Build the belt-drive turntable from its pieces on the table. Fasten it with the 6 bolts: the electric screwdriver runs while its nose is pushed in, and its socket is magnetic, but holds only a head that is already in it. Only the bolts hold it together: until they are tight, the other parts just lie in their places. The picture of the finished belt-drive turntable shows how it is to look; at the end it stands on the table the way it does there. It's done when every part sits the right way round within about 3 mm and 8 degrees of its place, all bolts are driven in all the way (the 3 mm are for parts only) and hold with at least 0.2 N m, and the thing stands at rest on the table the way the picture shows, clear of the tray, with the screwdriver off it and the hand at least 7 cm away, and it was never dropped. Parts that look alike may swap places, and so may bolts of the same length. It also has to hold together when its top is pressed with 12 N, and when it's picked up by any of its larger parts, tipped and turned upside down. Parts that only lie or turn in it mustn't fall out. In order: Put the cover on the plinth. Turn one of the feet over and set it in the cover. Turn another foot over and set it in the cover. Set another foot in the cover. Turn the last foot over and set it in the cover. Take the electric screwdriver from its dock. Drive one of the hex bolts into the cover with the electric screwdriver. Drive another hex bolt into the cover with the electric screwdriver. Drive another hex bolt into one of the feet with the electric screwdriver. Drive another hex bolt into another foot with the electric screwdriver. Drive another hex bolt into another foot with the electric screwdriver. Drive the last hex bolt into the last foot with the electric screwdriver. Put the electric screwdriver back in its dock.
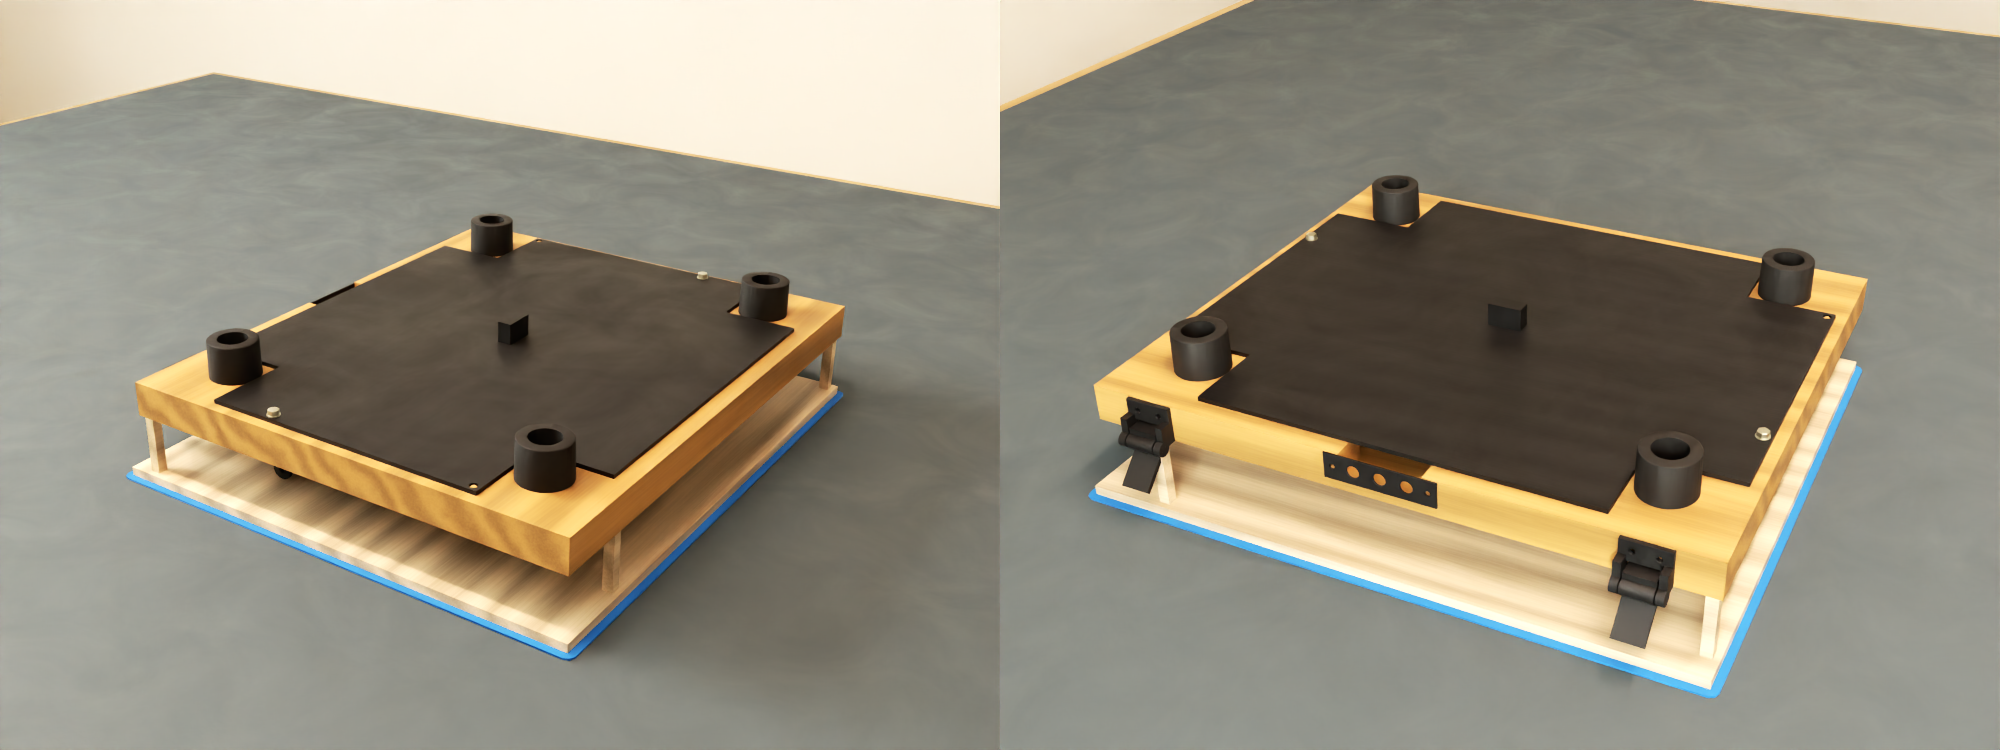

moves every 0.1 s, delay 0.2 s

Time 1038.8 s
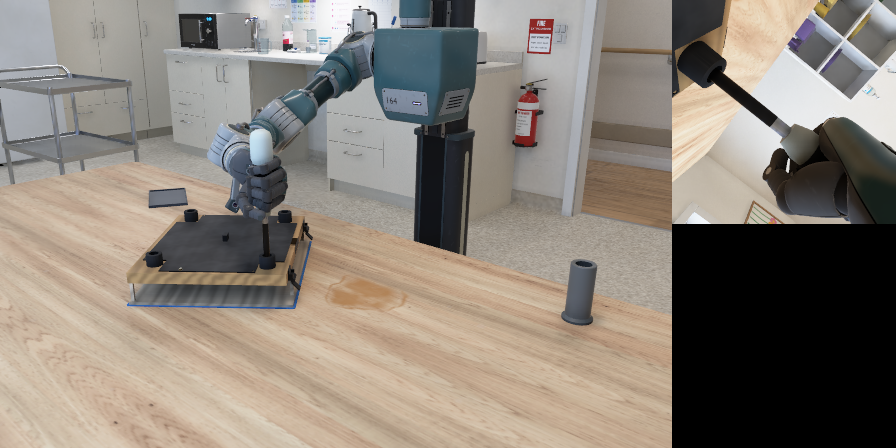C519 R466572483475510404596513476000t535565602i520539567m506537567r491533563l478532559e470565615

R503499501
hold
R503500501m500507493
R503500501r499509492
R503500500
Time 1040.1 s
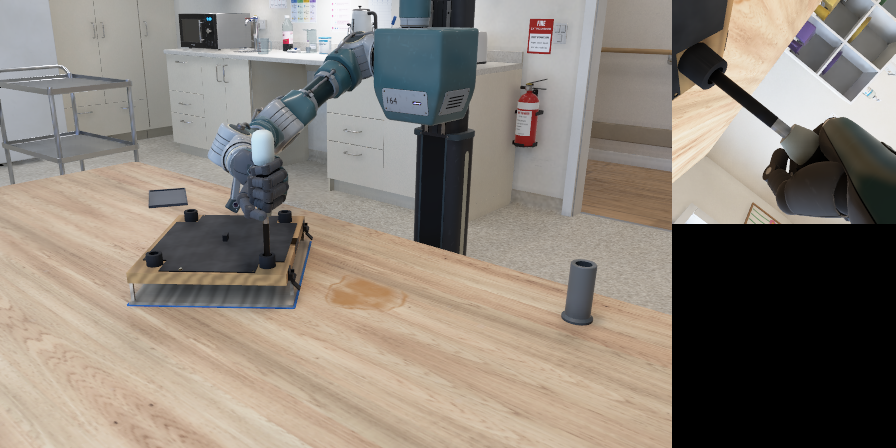C519 R467573484475510404596514477000t535565602i520538567m506537567r491533563l478532559e470565615

R502502501
hold
R501502501
hold
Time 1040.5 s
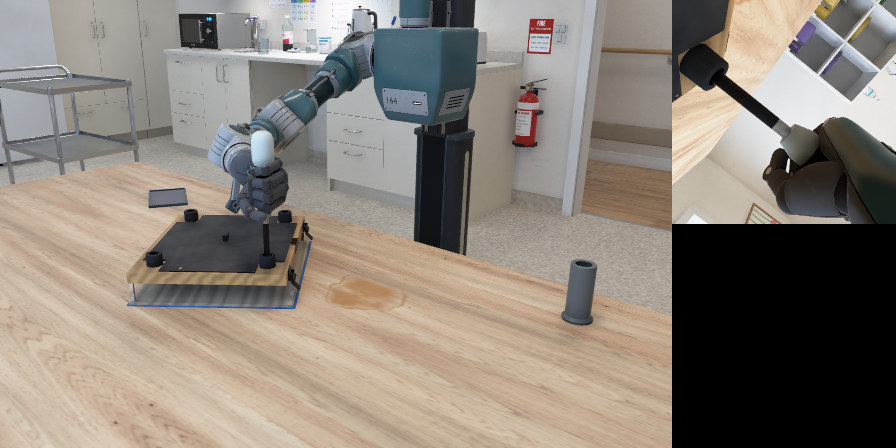C519 R467573484475510404596514477000t535565602i520538567m506537567r491533563l478532559e470565615

R501502500r499509492
hold
R501503501
hold
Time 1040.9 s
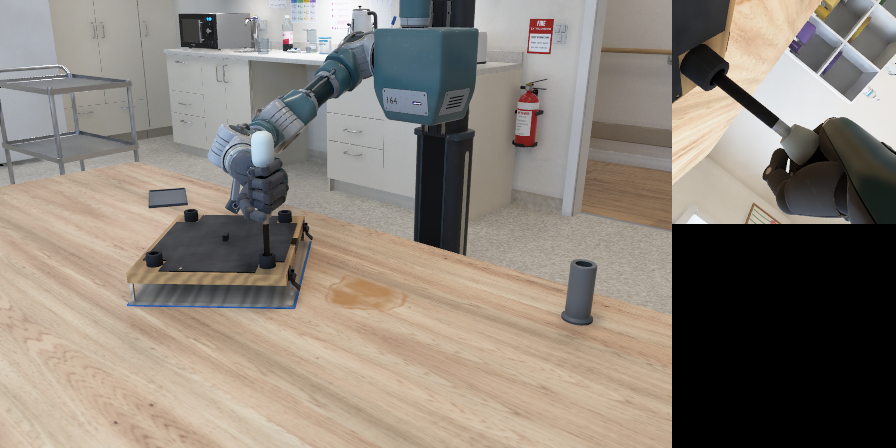C519 R467573483475510404596514477000t535565602i520538567m506537567r491533563l478532559e470565615

hold
hold
hold
hold
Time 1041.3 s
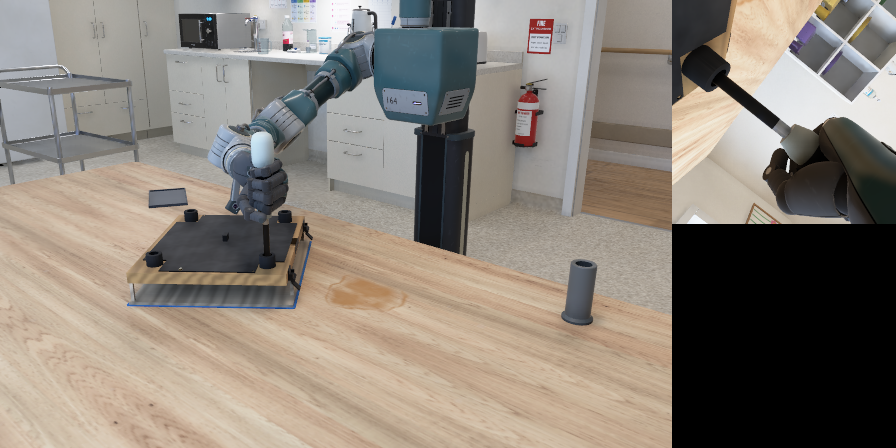C519 R467574484475510404596514477000t535565602i520538567m506537567r491533563l478532559e470565615

hold
R501503501
hold
hold
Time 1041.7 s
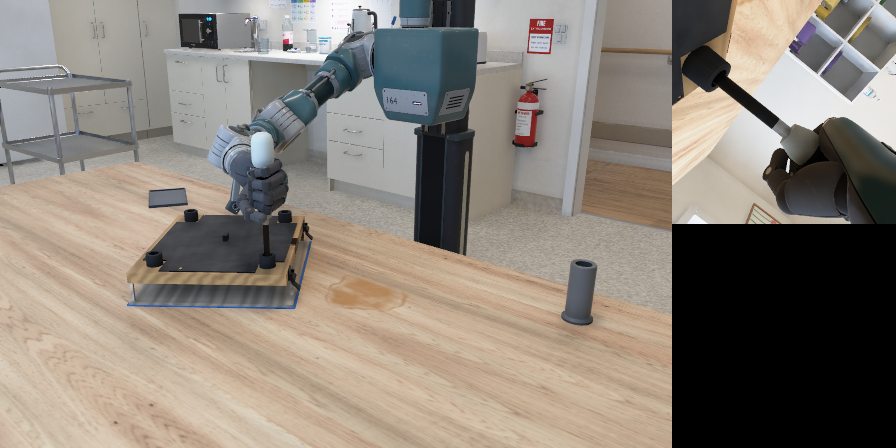C519 R467574484475510404596514477000t535565602i520538567m506537567r491533563l478532559e470566615

R501503501
hold
hold
R502503501i500508491
